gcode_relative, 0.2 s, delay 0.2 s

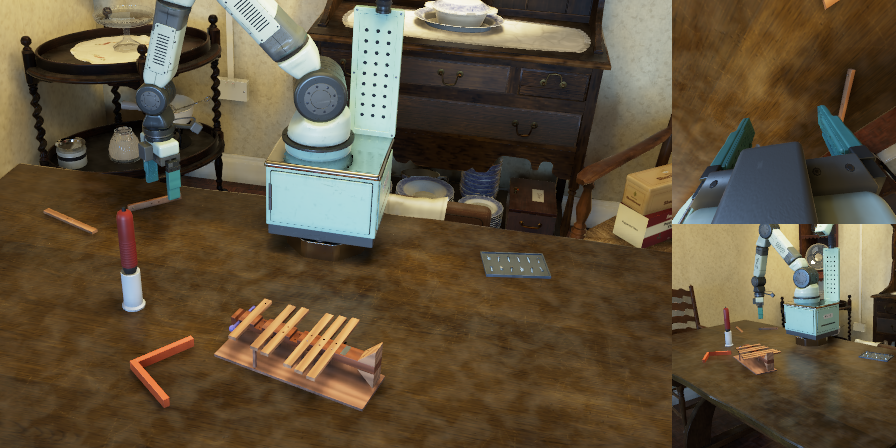R 78 -378 132, 0 0 -100, -63 -78 0, 92. Camera 1684 339 1072, -84 -16 -51, -21 98 4

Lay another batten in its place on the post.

G91 G1 X-38.3 Y-23.0 Z-10.5 A0.0 B-0.1 C-1.9 S91.9
